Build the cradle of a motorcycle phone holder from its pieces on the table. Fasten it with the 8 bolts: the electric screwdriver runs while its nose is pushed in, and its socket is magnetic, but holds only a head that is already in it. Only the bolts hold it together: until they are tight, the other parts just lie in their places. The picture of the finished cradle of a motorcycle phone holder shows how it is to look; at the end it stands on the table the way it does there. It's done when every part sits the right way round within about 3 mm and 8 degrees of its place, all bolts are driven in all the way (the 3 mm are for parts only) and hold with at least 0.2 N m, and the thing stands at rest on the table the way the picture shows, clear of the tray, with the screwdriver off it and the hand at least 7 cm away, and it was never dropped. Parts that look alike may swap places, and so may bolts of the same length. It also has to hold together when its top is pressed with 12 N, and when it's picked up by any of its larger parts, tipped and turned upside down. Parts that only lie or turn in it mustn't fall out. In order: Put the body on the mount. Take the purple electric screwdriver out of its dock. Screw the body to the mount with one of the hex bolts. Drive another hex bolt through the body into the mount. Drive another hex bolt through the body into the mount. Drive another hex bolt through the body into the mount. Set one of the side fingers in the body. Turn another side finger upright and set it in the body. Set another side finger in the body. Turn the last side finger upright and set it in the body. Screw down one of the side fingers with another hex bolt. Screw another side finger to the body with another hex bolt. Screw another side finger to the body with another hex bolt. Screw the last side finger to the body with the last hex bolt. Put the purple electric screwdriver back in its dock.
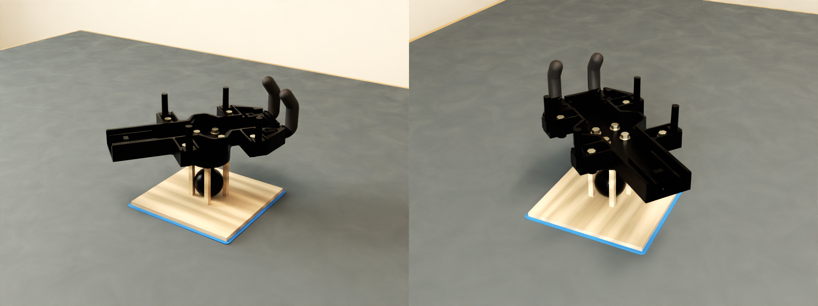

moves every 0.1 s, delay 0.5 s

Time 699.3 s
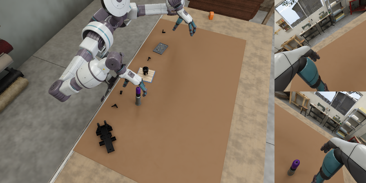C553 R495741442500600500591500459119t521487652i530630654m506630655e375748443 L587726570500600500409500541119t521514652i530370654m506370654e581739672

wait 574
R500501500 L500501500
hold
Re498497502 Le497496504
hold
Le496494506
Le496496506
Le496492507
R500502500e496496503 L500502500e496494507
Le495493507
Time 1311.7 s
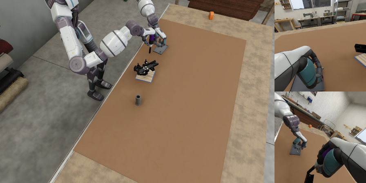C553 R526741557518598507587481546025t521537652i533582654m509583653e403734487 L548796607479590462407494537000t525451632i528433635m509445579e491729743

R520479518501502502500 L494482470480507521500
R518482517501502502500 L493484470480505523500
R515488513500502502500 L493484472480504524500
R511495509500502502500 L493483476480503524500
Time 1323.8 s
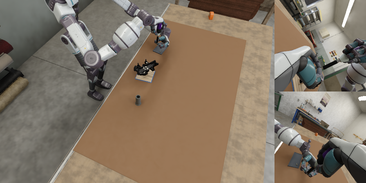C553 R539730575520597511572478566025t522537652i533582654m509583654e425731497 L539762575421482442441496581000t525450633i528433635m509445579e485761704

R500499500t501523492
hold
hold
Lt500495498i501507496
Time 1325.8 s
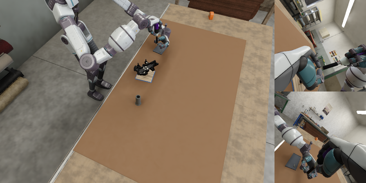C553 R536731574532594513563469572025t522537652i533582654m509583653e417735494 L540762575421482442441496581000t524455633i527427635m509447587e485761704

L500507500
hold
hold
hold
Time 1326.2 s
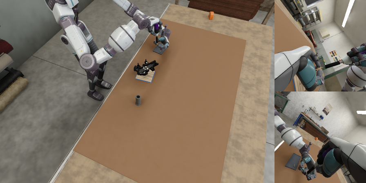C553 R536731574532594513563469572025t522537652i533582654m509583653e417735494 L539765575421482442441497581002t524458633i527425635m509446592e484762703

Rt500522492
hold
hold
hold
hold
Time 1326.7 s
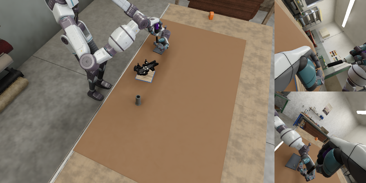C553 R536730574532594513563469572025t522537652i533582654m509583653e417735494 L539768575421482442441497581002t524458633i527425635m508446592e483763702

hold
hold
hold
hold
Rt502523493
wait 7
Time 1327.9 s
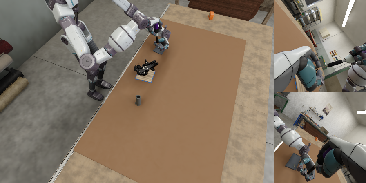C553 R536731574532594513563469572025t521537652i533582654m509583653e417735494 L539767575421482442441497581002t524458633i527425635m508446592e483763702

hold
hold
hold
hold
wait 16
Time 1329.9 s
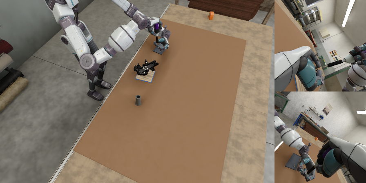C553 R536731574532594513563469572025t521537652i533582654m509583653e417735494 L539767575421482442441497581002t524458633i527425635m508446592e483763702

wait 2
L500501500
R499497499500501501500 L500505501
R497496497500502502500 L500510501501500499500
R493495492499504503500 L501515503503500497500
R487497486498505503500 L502517505505499493500
R479501478498506504500 L503517509509499488500
R473506473498507505500 L504514512513498484500e510483524
R470509468497508506500 L506509516516498480500
R470511466497508506500 L506506518518498477500
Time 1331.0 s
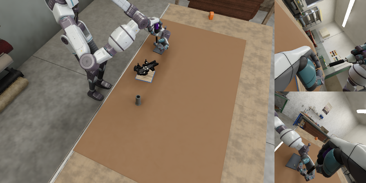C553 R535730574530594513564470571025t521537652i533582654m509583653e417734494 L539770575421483442441496581002t524458633i527425635m508446592e483763702

R471512466498508506500 L506505519519497476500
R471512467498507506500 L506505519519497475500e514464538
R472513469497507506500 L504505519519498476500
R474512473497506506500 L505504519519498476500
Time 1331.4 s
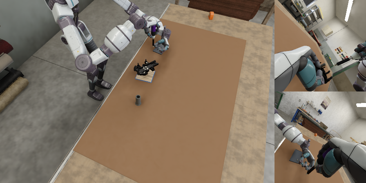C553 R528731565526596508571476566025t521537652i533582654m509583653e410733489 L541777578421501439439496579002t524458633i527425635m508446592e485760707

R480516479498505505500 L504506519519497476500
R487519486499504503500 L505507519519496477500
R493524492 L505510520519493480500
R497525496 L507512523519489484500
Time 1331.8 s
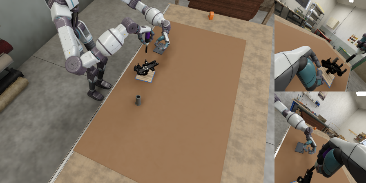C553 R515736551519598502580484558025t521537652i533582654m509583653e395731481 L543782586430542442435496576002t524458633i527425635m508446592e490748722

R499523499 L508514527518484487500
R500518500 L510514529517480489500
R500513501 L509517531517476491500
R500508500 L509518530517475492500
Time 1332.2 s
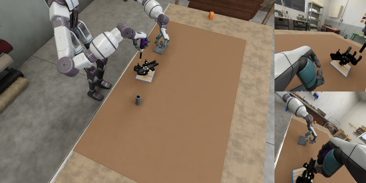C553 R507742542513599498585490552025t521537652i533582654m509583653e385729478 L546785593449573454432498573002t524458633i527425635m508446592e495733733

Rt503523492 L509520526517475493500
L508521519516475493500
L504520512515478493500e503519477
L502518507513482494500
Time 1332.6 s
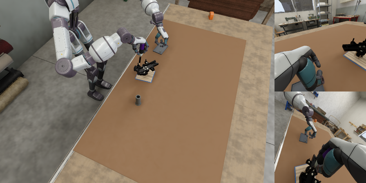C553 R506753541512599498585491551025t521537652i533582654m509583653e381733479 L550792605475592470417495555002t524458633i527425635m508446592e494727740

L501513502510487496500
L500510500507491498500
hold
Rt501523492 L499502500
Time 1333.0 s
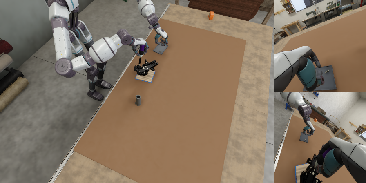C553 R506755541512599498585491551025t522537652i533582654m509583653e380733479 L554800617492599485403495522002t524458633i527425635m508446592e492732738

hold
hold
hold
hold
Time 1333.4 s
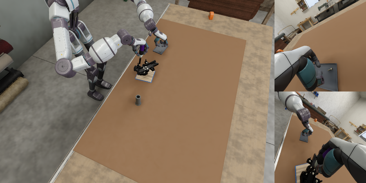C553 R506755541512599498585491551025t522537652i533582654m509583653e380733479 L555805619500600498400500502002t524458633i527425635m508446592e493738731

hold
hold
L500500500
hold
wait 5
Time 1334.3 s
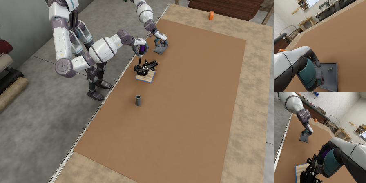C553 R506755541512599498585491551025t522537652i533582654m509583653e380733479 L555806619500600499400500501002t524458633i527425635m508446592e493739730

hold
hold
hold
hold
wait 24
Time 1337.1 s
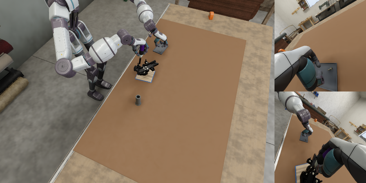C553 R506755541512599498585491551025t522537652i533582654m509583653e380733479 L555806619500600499400500501002t524458633i527425635m508446592e493739730

hold
hold
hold
hold
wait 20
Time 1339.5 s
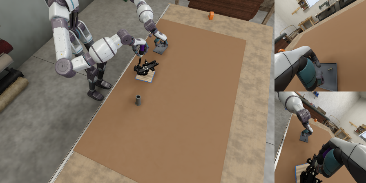C553 R506755541512599498585491551025t522537652i533582654m509583653e380733479 L555806619500600499400500501002t524458633i527425635m508446592e493739730

hold
R499501500
R499503500
R498504500
R498504500
R498505501
R499505501t500522492
R500504501
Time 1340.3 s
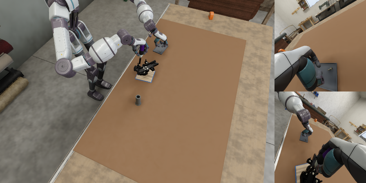C553 R506755541512599498585491551025t522537652i533582654m509583653e380733479 L555806619500600499400500501002t524458633i527425635m508446592e493739730

hold
R500501500
Rt501523493
R500501500
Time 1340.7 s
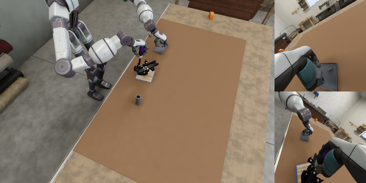C553 R505758541512599498585491551025t522537652i533582654m509583653e379734479 L555806619500600499400500501002t524458633i527425635m508446592e493739730

R501500500
R501500500
R500500500501500499500
R498500499501500498500e493497497
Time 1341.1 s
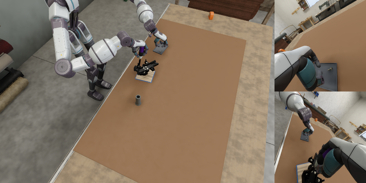C553 R505759541512599498585491551025t521537652i533582654m509583653e378735479 L555806619500600499400500501002t524458633i527425635m508446592e493739730

R496500498502500497500t502523492
R494499497503500496500
R493500497503500496500
R494500496503500496500
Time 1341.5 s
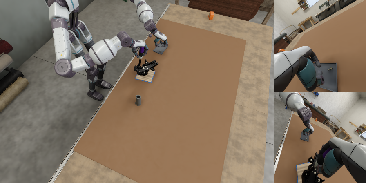C553 R505760541512599498585491551025t521537652i533582654m509583653e379735480 L555806619500600499400500501002t524458633i527425635m508446592e493739730

R494500496503500496500
R494500496503500495500
R495501497
R497502498
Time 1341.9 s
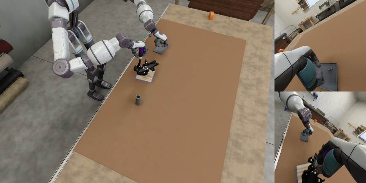C553 R504760540516599500585486551025t521537652i533582654m509583653e374734479 L555806619500600499400500501002t524458633i527425635m508446592e493739730

R500502500501500500500
R500503500
hold
R500500500
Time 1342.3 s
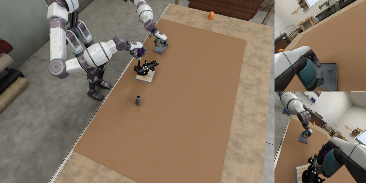C553 R502760539522598504584479550025t521537652i533582654m509583653e367734478 L555806619500600499400500501002t524458633i527425635m508446592e493739730

hold
hold
hold
hold
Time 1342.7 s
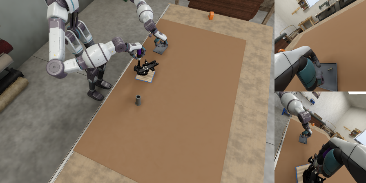C553 R502761539523597506584477550025t521537652i533582654m509583653e365734478 L555806619500600499400500501002t524458633i527425635m508446592e493739730

hold
hold
hold
hold
hold
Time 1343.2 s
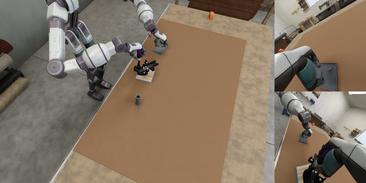C553 R502762539523597506584478550025t521537652i533582654m509583653e366734478 L555806619500600499400500501002t524458633i527425635m508446592e493739730

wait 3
R499502500
R499506500
R500508500
R500509500
R499506501
hold
R500505500
R500506498
R500505499
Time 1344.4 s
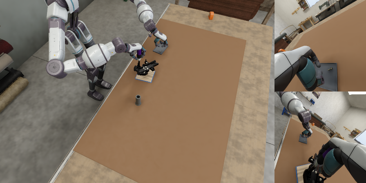C553 R502763539523597506584477550025t521537652i533582654m509583653e365735478 L555806619500600499400500501002t524458633i527425635m508446592e493739730

R501505500t503522493
hold
R500505500
R499505500
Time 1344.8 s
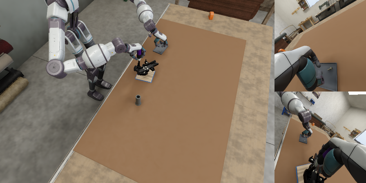C553 R501763539523597506583477550025t521537652i533582654m509583653e365735478 L555806619500600499400500501002t524458633i527425635m508446592e493739730

hold
hold
hold
Re499508505
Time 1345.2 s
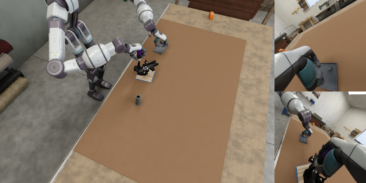C553 R502764539523597506584477550025t521537652i533582654m509583653e365735478 L555806619500600499400500501002t524458633i527425635m508446592e493739730

hold
hold
R500505500 L500502498499499500500
L499503496497499500500
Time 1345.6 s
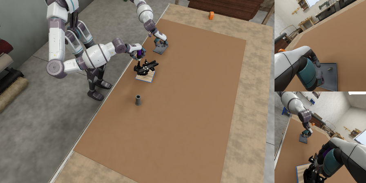C553 R502764539523597506584477550025t521537652i533582654m509583653e365735478 L555806619500600499400500501002t524458633i527425635m508446592e493739730

L499505492494498501500
L499507489492498501500
L499510488491498501500
R500505500 L499512489491498501500
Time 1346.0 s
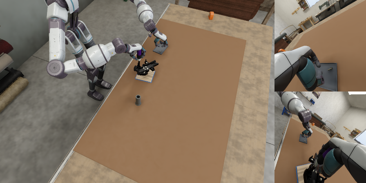C553 R502764539523597506584477550025t521537652i533582654m509583653e365737479 L555806619500600499400500501002t524458633i527425635m508446592e493738730

L499511491493498501500
L499512495495498500500
L500510497
R499505500 L501509499
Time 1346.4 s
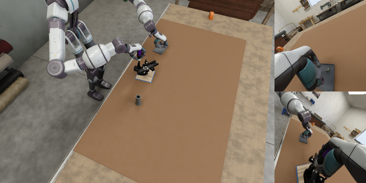C553 R502764539523597506584477550025t521537652i533582654m509583653e365737479 L555808616499600492400499498002t524458633i527425635m508446592e492741729

L500506499e501499500
L500505500
Lt500500501
R500505500 Li500500501
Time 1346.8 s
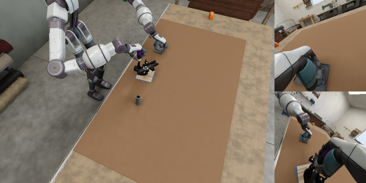C553 R502764539523597506584477550025t521537652i533582654m509583653e365737479 L554812612498598482400497496002t524458633i527425635m508446592e489744729

hold
R500505500
R500505500
hold
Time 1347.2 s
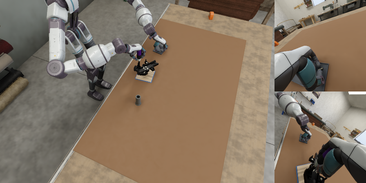C553 R502764539523597506584477550025t521537652i533582654m509583653e365737480 L554814611499598481400498495002t524458633i527425635m508446592e489744729

R500505500 Lt500499500i500501500
Rt508523493
L500503501t501495498i501505498m500500498
R500505500 Lt501492496i501508496m500501496
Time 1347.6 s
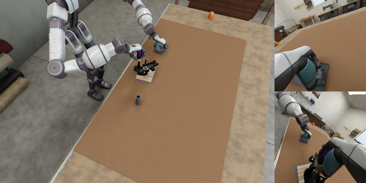C553 R502765539523597506584477550025t521537652i533582654m509583653e365737480 L554814611500598481400499495002t524458633i527425635m508446592e489744729

Lt501492496i501509496
L500502500t501495498i501505498m500500496
L501500500500500500500t500496499m500500496
Li500504499m500500496
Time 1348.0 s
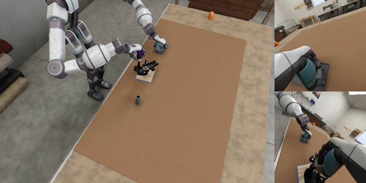C553 R502765539523597506583477550025t519537652i533582653m509583653e365737480 L554814611500598481400499495002t524458633i527426635m508446592e489744729

Lt500496499m500500496
Lt501495499i501505499m500500496
Li501505498m500500496
Lt500499500i500501500m500500496
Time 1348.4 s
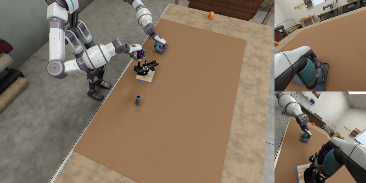C553 R502765539523597506584477550025t520537652i533582653m509583653e365737480 L554815612499598481400498495000t525452631i528432633m508446588e489744729

Rt506523492 Lt500503501i500498501m500499498
R500506500 Lm500499503
L500502499t500502501m500500507
L500502499500501501500t500499500i500499500m500500502
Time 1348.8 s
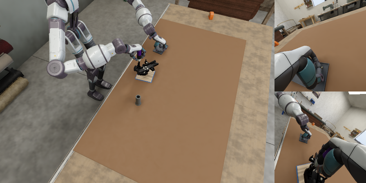C553 R502765539523597506584477550025t520537652i533582653m509583653e365737480 L554815612499598481400499495000t524451631i528432634m509446583e489744729

L500503499i500501500m500500496
Li500501500
hold
Rt504522493 Lt500499501i500500501m500500513
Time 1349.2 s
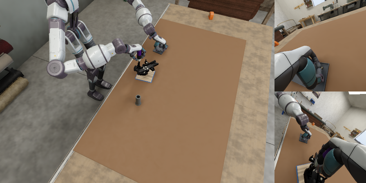C553 R502765538523597505584477550025t521537652i533582653m509583653e365737480 L554815612499598481400499495000t524453632i528431634m509445580e489744729

Lt500497501i500503501
Lt499500500i500500501
Lt500498499i500501499m500499501
Lt500497498i500503498m500500497
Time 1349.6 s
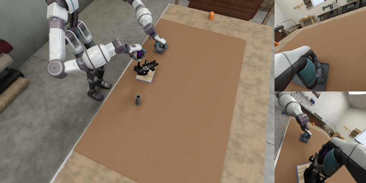C553 R502765538523597505584477550025t521538652i533582654m509583653e365737480 L554815612499598481400498496000t525452632i528432634m509446580e489744729

Lm500500496
Lt501496499m500500496
L500500500i501504499m500500497
L500497500t501495498i501505498m500500497
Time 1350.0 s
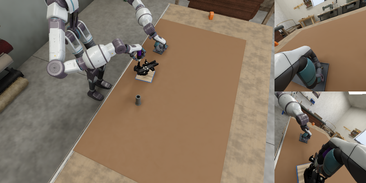C553 R502765538523597505584477550025t521538652i533582654m509583653e365737480 L554815612499598481400498496000t524451633i528432635m509446592e489744729

L501492500m500500497
L500489500t501494498i501506497m500500497
L500492500
L500498500t501494497i501507496m500500498
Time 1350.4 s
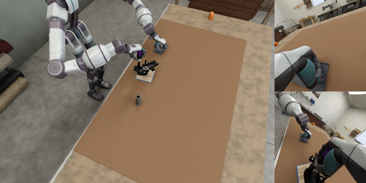C553 R502765538523597505584477550025t521538652i533582654m509583653e365737480 L554815612499598481400498496000t524451632i528432635m509445588e489744729

Rt505522493 Lt501493497
Lm500500498
hold
Ri498489497 Lt501494497
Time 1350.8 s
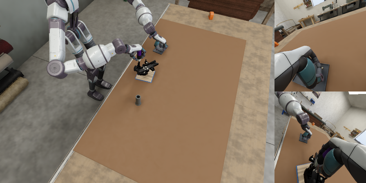C553 R502765538523597505584477550025t521537652i533582654m509583653e365737480 L554812612499598481400498496000t524451633i528433635m509445584e489743729

hold
hold
hold
hold
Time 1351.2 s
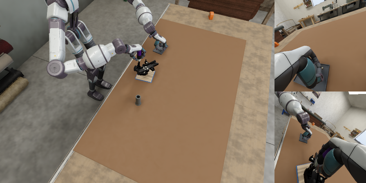C553 R502765538523597505584477550025t521537652i533582654m509583653e365737480 L554811612499598481400498496000t524450633i527432636m509445582e490743730

hold
hold
hold
Li502508495
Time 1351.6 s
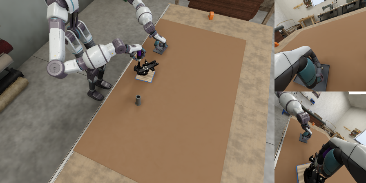C553 R502765538523597505584477550025t521537652i533582654m509583653e365737480 L554811612499598481400498496000t524450633i527433636m509445581e490743730

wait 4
R499504501 Lm500499499
R499502501
R499499500t504522493
R499496500
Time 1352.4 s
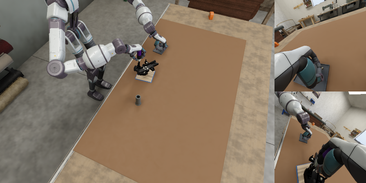C553 R502765538523597505584477550025t521537652i533582654m509583653e365737480 L554811612499598481400498496000t525450633i528433636m509445581e490743730

R499493500
R499489501
R500484501
R499486501
